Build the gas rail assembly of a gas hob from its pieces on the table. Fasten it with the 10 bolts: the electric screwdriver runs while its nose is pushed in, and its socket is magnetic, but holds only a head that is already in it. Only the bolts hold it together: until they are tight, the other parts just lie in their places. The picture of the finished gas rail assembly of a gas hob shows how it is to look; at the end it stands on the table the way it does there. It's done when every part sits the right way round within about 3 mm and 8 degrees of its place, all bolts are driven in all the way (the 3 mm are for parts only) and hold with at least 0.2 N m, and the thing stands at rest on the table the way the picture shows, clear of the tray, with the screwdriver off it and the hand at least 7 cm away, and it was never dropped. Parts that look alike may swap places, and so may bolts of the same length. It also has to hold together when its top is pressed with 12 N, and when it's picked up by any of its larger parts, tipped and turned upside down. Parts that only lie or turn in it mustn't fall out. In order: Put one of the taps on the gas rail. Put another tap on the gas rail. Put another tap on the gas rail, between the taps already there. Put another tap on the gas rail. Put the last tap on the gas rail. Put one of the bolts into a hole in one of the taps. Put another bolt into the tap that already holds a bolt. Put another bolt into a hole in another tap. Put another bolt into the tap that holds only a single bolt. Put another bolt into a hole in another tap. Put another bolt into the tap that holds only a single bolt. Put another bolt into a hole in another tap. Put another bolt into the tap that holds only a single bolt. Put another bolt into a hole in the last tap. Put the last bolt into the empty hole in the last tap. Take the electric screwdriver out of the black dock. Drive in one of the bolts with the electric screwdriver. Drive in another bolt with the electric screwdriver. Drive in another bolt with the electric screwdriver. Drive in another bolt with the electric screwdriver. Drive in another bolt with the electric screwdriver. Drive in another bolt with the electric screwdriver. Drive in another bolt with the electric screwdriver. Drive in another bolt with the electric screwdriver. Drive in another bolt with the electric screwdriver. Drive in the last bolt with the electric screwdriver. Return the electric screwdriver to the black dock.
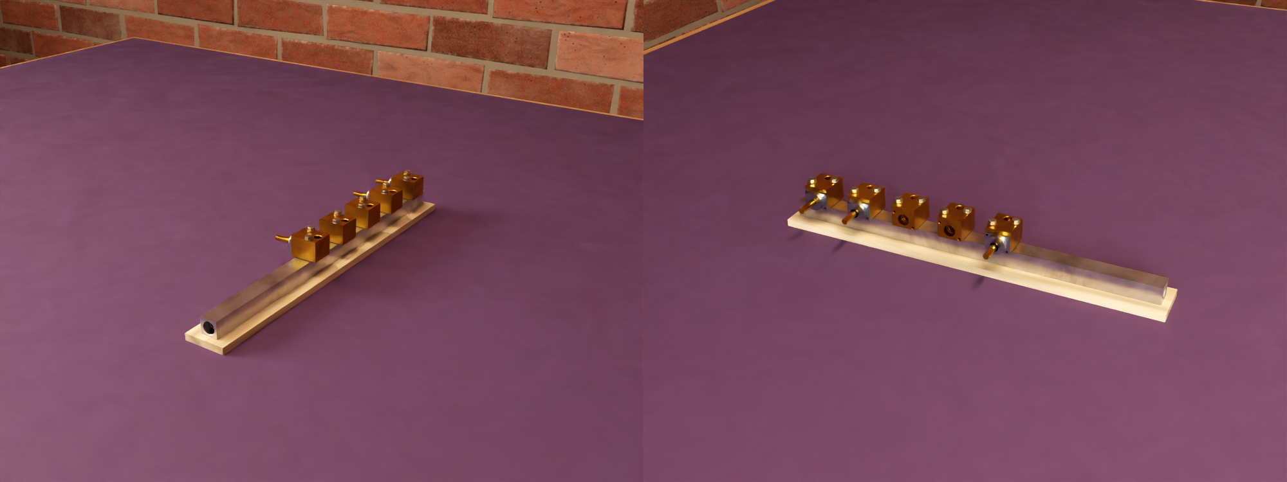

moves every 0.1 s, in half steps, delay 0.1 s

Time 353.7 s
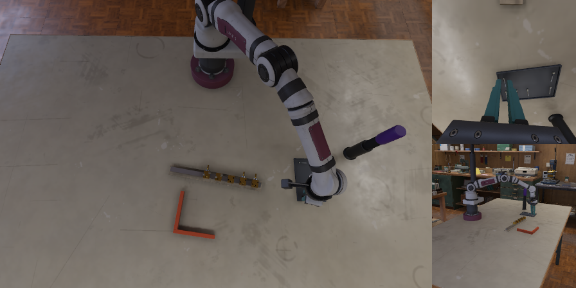C572 R576687269517598495526501597012

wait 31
R497506500
R497514500502498499500
R499516498
R500512500
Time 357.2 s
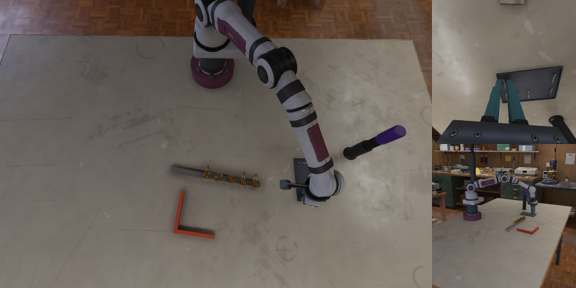C572 R575689269517598496525500597012

R501506504
R500502510
R501502514
R500500516
